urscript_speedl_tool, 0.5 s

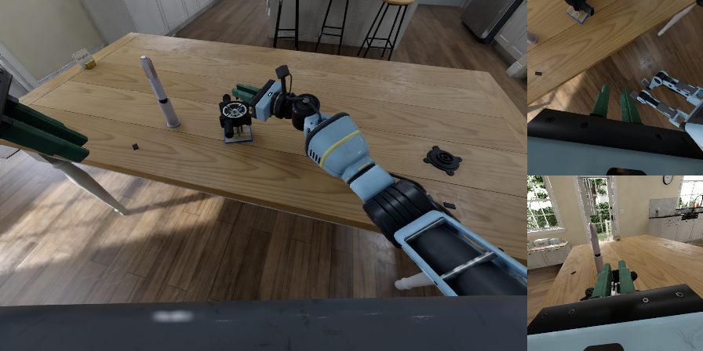R -72 320 536, -86 0 51, 50 -13 85, 14. L -261 198 194, 36 91 22, 52 0 -86, 20. Base. Head -1 54. Camera 1246, 0 81 59, 100 0 0

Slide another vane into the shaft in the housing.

speedl(in_tool([-0.039, 0.015, 0.006, -0.16, 0.06, 0.24]), a=5) # right
rq_move(235) # right
speedl(in_tool([0.000, 0.000, 0.000, 0.00, 0.00, 0.00]), a=5) # left
rq_move(208) # left
set_base([0.000, 0.000, 0.000])
set_head([0.00, 0.00])
